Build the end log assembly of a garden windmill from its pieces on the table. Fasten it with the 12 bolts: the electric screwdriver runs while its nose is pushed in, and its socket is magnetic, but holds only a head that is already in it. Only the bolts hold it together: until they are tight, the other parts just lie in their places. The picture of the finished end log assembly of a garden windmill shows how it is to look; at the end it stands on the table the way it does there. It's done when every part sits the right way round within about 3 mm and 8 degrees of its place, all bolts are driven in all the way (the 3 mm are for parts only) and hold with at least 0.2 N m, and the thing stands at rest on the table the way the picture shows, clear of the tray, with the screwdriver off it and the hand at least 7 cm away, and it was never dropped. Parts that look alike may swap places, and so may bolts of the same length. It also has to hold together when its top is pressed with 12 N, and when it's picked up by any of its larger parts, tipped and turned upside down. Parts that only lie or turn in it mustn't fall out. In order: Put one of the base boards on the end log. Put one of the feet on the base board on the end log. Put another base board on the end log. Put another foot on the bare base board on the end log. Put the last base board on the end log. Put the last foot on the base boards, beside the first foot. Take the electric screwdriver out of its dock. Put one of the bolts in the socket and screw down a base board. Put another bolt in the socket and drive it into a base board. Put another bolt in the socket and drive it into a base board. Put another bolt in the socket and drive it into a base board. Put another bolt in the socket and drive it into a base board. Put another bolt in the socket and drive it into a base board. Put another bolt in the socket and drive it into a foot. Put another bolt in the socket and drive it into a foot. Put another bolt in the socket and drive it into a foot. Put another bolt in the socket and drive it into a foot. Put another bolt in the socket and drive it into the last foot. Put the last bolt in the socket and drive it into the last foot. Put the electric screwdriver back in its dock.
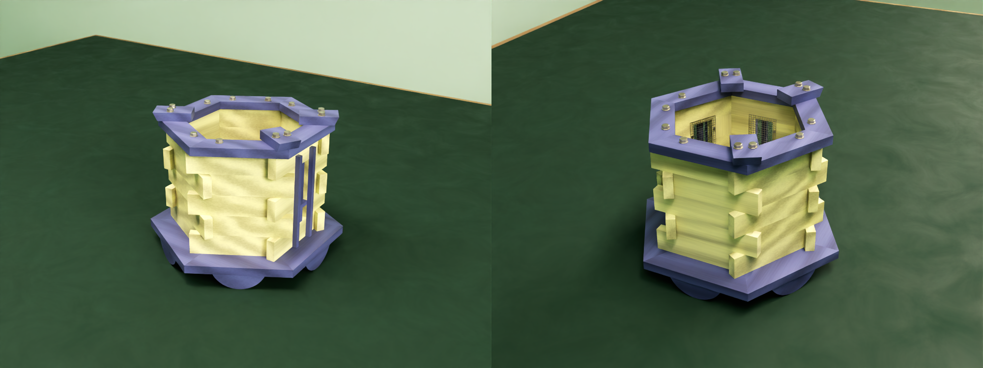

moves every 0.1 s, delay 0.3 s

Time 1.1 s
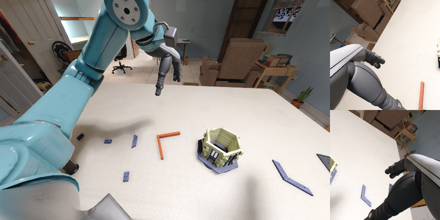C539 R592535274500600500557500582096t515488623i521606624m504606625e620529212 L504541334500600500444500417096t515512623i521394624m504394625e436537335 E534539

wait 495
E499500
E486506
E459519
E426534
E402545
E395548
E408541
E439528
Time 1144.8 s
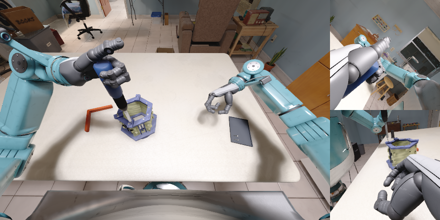C555 R555598310491569428400493507004t518534606i518561608m507544574e607572279 L477537288563500423423497437000t566405580i522453581m505454580e392582265 E500555

R520519492519476505500 L500499500
R521519492519476507500
R522520492517476509500
R523521493516476510500
R524522493516476511500e513498485
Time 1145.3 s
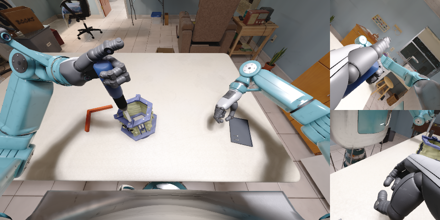C555 R567609308510590457408492461004t518534606i518561608m507544574e613567278 L477537288563500423423497437000t566405580i522453581m505454580e392582265 E500555

R524522492515476512500
R523522492513477513500
R522521494511478513500
R518519495508482511500
R514517496505487509500
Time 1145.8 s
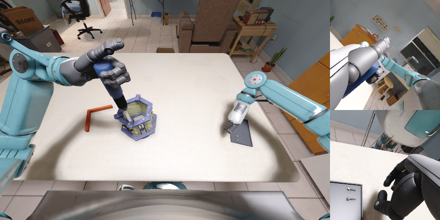C555 R579621305502599487436491424004t518534606i518561608m507544574e619567270 L477537288563500423423497437000t566405580i522453581m505454580e392582265 E500555

R508513498503492505500
R504508500502496502500
hold
R500501500
hold
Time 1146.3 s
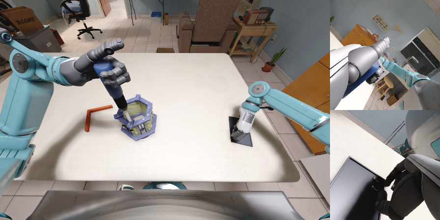C555 R585628304490599495455491411004t518534606i518561608m507544574e621568266 L477537288563500423423497437000t566405580i522453581m505454580e392582265 E500555

hold
hold
hold
hold
hold
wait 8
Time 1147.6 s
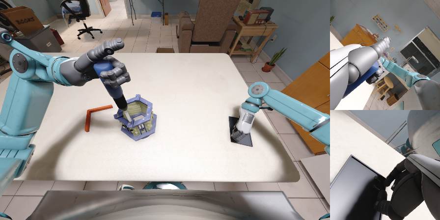C555 R585629304490599495455491411004t518534606i518561608m507544574e621568266 L477537288563500423423497437000t566405580i522453581m505454580e392582265 E500555

hold
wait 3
L500501499
L501502499
L501503499
L500503499
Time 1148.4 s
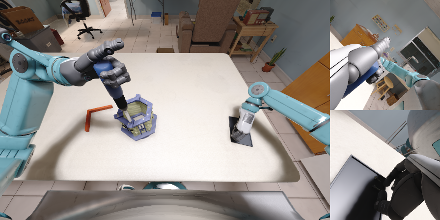C555 R585629304490599495455491411004t518534606i518561608m507544574e621568266 L477537288563499423423497437000t566405580i522453581m505454580e392582265 E500555

L500503499
L500503500
L500503500
L500503500
L500503500
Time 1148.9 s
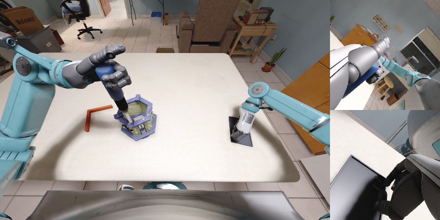C555 R585629304490599495455491411004t518534606i518561608m507544574e621568266 L478539287563500423423497437000t566405580i522453581m505454580e392583264 E500555

L500503500
L500503500
L500503499
hold
L500499500
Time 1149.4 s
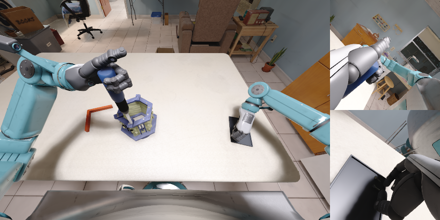C555 R585629304490599495455491411004t518534606i518561608m507544574e621568266 L478541287563499423423497437000t566405580i522453581m505454580e392584263 E500555

hold
hold
hold
hold
hold
hold
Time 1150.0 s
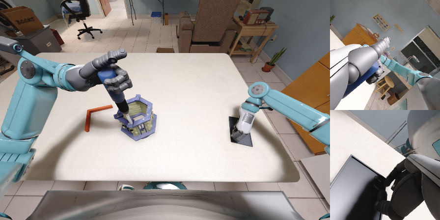C555 R585629304490599495455491411004t518534606i518561608m507544574e621568266 L478541287563500423423497437000t566405580i522453580m505454580e392584263 E500555

hold
hold
L500500500
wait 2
L500501500500500500500i500501497m500500497
L500503500
L500505500i500501495m500500495
L500505500
L500505500
Lm500500495
L500505501
L500505501
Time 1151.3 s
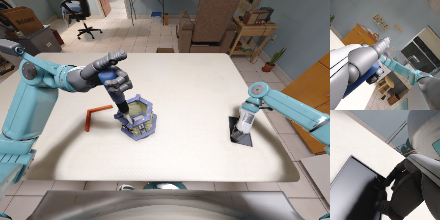C555 R585629304490599495455491411004t518534606i518561608m507544574e620568266 L477542287564500423423497437000t566406580i522454580m505455580e392584262 E500555

hold
L500505500
L500506501
hold
hold
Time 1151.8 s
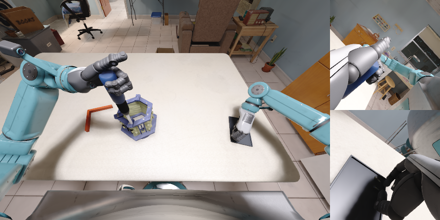C555 R585629304490599495455491411004t518534606i518561608m507544574e620568266 L477543287564501423423498436000t566406580i522454580m505455580e392584262 E500555

hold
L500506501
hold
hold
hold
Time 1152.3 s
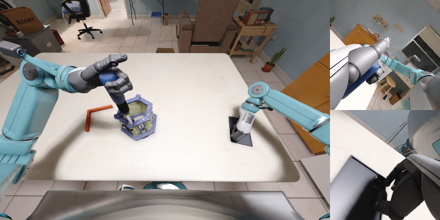C555 R585629304490599495455491411004t518534606i518561608m507544574e620568266 L477543287564502423423498436000t567406580i522454580m505455580e392584262 E500555

hold
L500506501
hold
hold
hold
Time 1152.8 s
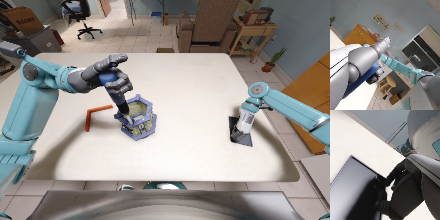C555 R585629304490599495455491411004t518534606i518561608m507544574e620568266 L477543287564502423423498436000t567406580i522454580m505455580e392585262 E500555

L500506501
hold
hold
hold
L500506501
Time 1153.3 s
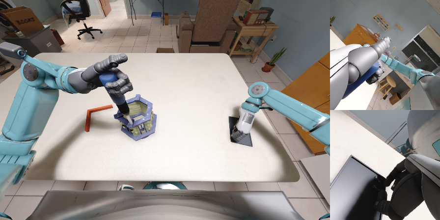C555 R585629304490599495455491411004t518534606i518561608m507544574e620568266 L477543287564502423423498436000t567406580i522454580m505455580e392585262 E500555

hold
hold
hold
L500506501
hold
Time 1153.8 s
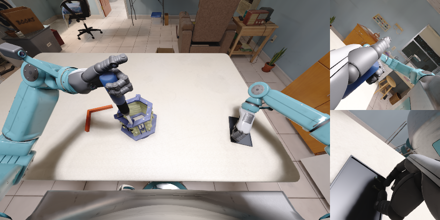C555 R585629304490599495455491411004t518534606i518561608m507544574e620568266 L477544287564502423423498436000t567406580i522454580m505455580e392585262 E500555

hold
L500506502
hold
hold
L500506501
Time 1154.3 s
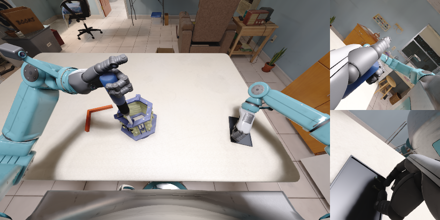C555 R585629304490599495455491411004t518534606i518561608m507544574e620568266 L477544287564502423423498436000t567406580i522454580m505455580e392585261 E500555

hold
hold
hold
hold
hold
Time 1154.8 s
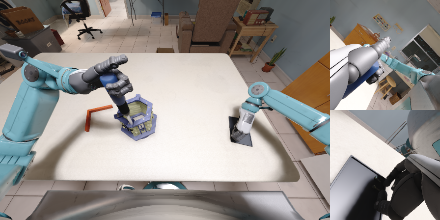C555 R585629304490599495455491411004t518534606i518561608m507544574e620568266 L477544287564502423423498436000t567406580i522454580m505455580e392585261 E500555

L500506501
hold
hold
hold
hold
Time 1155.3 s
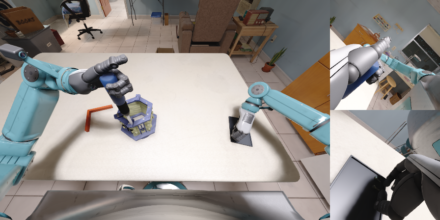C555 R585629304490599495455491411004t518534606i518561608m507544574e620568266 L477544287564502423423498436000t567406580i522454580m505455580e392585261 E500555

hold
hold
hold
L500507502
hold
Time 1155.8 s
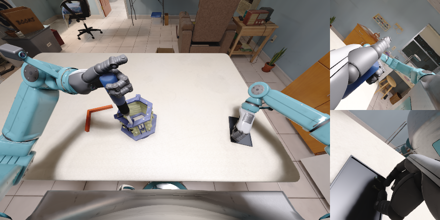C555 R585629304490599495455491411004t518534606i518561608m507544574e620568266 L477544287564502423423498436000t567406580i522454580m505455580e392585261 E500555

L500506501
hold
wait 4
Le513515496
hold
hold
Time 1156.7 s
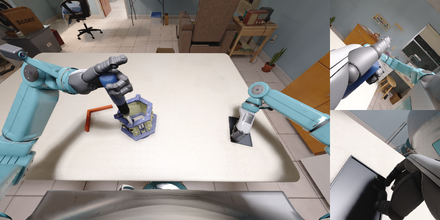C555 R585629304490599495455491411004t518534606i518561608m507544574e620568266 L477544287564503423423498436000t567406580i522454580m505455580e392585261 E500555

L501505501m500500495
L501502501
L503499502496500500500
L510498507494500504500
L519499511493500509500
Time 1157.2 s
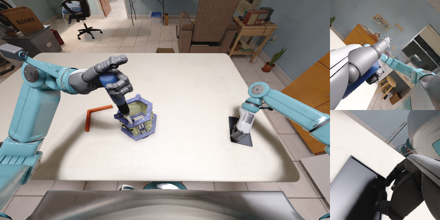C555 R585629304490599495455491411004t518534606i518561608m507544574e620568266 L477544287564502423423498436000t567406580i522454580m505455580e395587262 E500555

L527502515491500513500
L530506517490499515500
L529508516490499516500
L525509514491499514500m500500495
L516506509495499509500
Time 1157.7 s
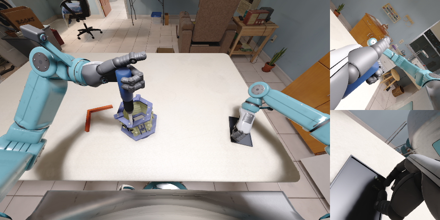C555 R585629304490599495455491411004t518534606i518561608m507544574e621568266 L488544293563504422425476438000t567406580i522454580m505455580e398581273 E500555

L506501503498500504500
L500494500
L498488499501499497500
L494485497504499492500
L490484494507500487500
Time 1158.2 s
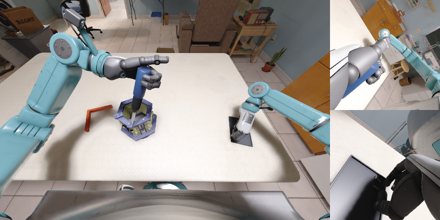C555 R585629304490599495455491411004t518534606i518561608m507544574e620568266 L495546297562506422430460441000t566406580i521454580m505455579e402576281 E500555

L487484493509500485500
L487484493510500484500
L488486493509500486500
L490488494507500488500
L494493497504501493500
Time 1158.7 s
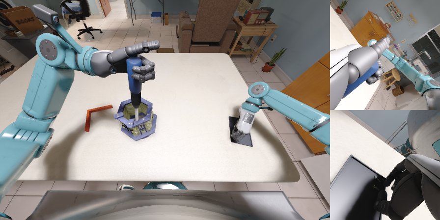C555 R585629304490599495455491411004t518534606i518561608m507544574e621568266 L490537294564502423424484437000t566406580i521454580m505455579e401581276 E500555

hold
hold
hold
hold
hold
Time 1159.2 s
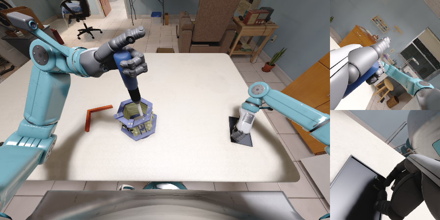C555 R585629304490599495455491411004t518534606i518561608m507544574e621568266 L487534293564499423423497437000t566406580i521454580m505455579e402584274 E500555

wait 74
R501500500
R503500499
R504500499
R504500498
R504500499
hold
R501502500
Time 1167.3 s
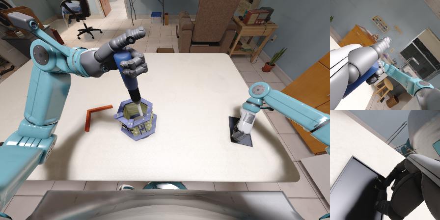C555 R586629304490599495455491411004t518534606i518561608m507544574e621568266 L487534293563499423423497437000t566406580i521454580m505455579e402584274 E500555

R500503500
R500505500
R501505500
R501505499
hold
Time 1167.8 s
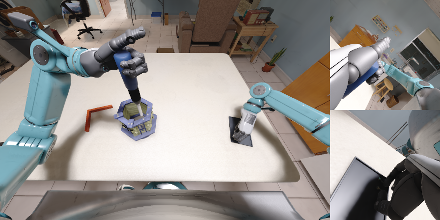C555 R587630303490599495455491411004t518534606i518561608m507544574e621568265 L487534293563499423423497437000t566406580i521454580m505455579e402584274 E500555

hold
hold
hold
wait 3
R500501500
hold
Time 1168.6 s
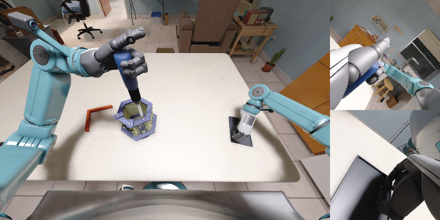C555 R587631303490599495455491411004t518534606i518561608m507544574e621569265 L487534293563499423423497437000t566406580i521454580m505455579e402584274 E500555

R500502500
R500501501
R500501501
R501501502t500500501i500499500
hold
Rt500502500i500497499m500500499
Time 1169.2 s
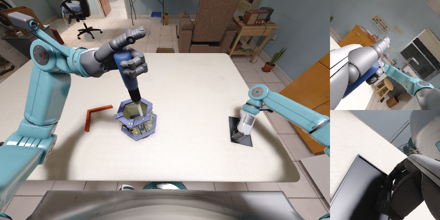C555 R587632304490599495455491411003t518534606i518561608m507544574e620569266 L487534293563499423423497437000t566406580i521454580m505455579e402584274 E500555

R501501501500500499500t500504499i501496498m500500497
R501501502499500498500t500505498i501495498
R501501503498500497500m500500497
R501500504497499495500i500497499m500500497
R501500504497499494500t500502500m500500497
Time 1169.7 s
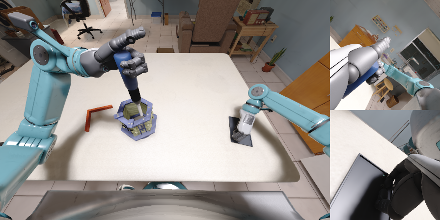C555 R588632304491600495455492411000t518537605i519558606m507544572e620569266 L487534293563499423423497437000t566406580i521454580m505455579e402584274 E500555

R501501504498500493500i500498500m500500497
R502502504499500493500t500502500m500500497
R502502504500499492500t500501500m500500497
R502502504502499491500t500500501i500499501m500500497
R502502503502500491500t500498502i500501501
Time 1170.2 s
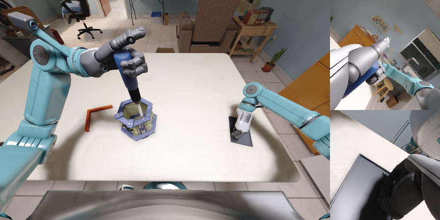C555 R589632306502600491455493411000t518541604i519555606m507544567e617570271 L487534293563499423423497437000t566406580i521454580m505455579e402584274 E500555

R502502503501500494500t500499501m500501500
R501502502t500500499i500500499m500500502
Rt500499499i500501499
R500501500t500498500i500502500
Rt500498500
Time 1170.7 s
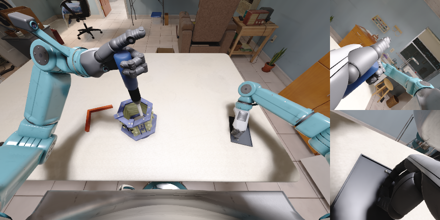C555 R590632308514599492455500411000t518540605i519555606m507544565e616570272 L487534293563499423423497437000t566406580i521454580m505455579e402584274 E500555

hold
Ri499501501
hold
Ri499501501
Rt500498503i499502503m500500505
R500499500t500499502i500501502m499500508
R500498500t500501501i500499501m500500505
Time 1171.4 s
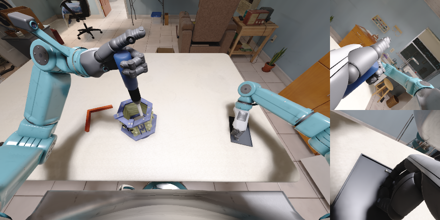C555 R590632308514599493455500411000t518539604i519556606m507544566e615570272 L487534293563499423423497437000t566406580i521454580m505455579e402584274 E500555

Rt501505498i501496498m500500498
R500501500t500499501i500500501m500500499
Rm500500502
R500500500m500500502
Rt499498501m500500502
Ri499501501m500500502
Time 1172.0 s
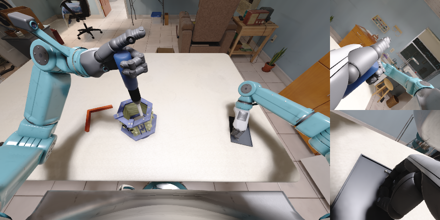C555 R590632308514599493455500411000t518540605i519555607m506543571e615569272 L487534293563499423423497437000t566406580i521454580m505455579e402584274 E500555

Rt499499501
hold
Rt500498501
Ri500501500
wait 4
R500501500
Rt500504500i500495500
hold
R500502500
Rt500503500i500497500
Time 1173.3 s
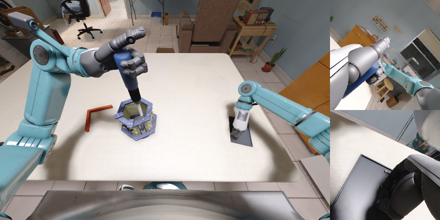C555 R590632308514599493455500411000t518537606i519556608m507543574e615569272 L487534293563499423423497437000t566406580i521454580m505455579e402584274 E500555

Rt500500499i500498499m500500499
Rt501502498i501497498m500500497
hold
R500501500t500503499m500500497
Ri500497499m500500497
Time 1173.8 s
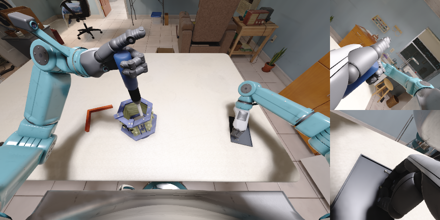C555 R590632308514599493455500411000t518540606i519553608m507543573e615570272 L487534293563499423423497437000t566406580i521454580m505455579e402584274 E500555

Rm500500497e496511496
Rm500500497
Rm500500497
hold
Rm500501498
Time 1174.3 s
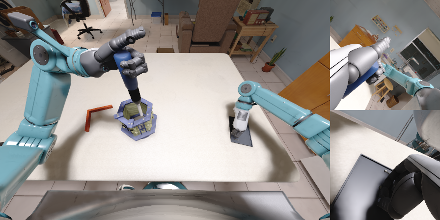C555 R590632308514599493455500411000t518540606i519553608m507543569e614572271 L487534293563499423423497437000t566406580i521454580m505455579e402584274 E500555

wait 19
R501500500 L502497501
R501498499 L506493502
R500494499t501502499e504492501 L513486503
R500490499500501499500t501503499i501496498m500500499 L520479505
R499487501498505498500m500500498e503490505 L527474509
